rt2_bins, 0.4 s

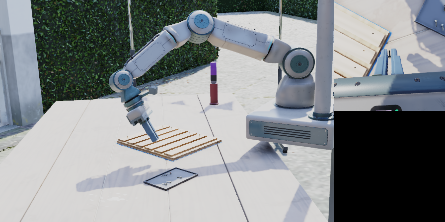R 415 429 84, -45 -15 -88, -33 95 0, 6. Base. Camera -453 1706 574, 52 -82 -25, -85 -53 -4

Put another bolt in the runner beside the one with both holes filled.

0 170 100 129 140 95 168 255 128 128 128
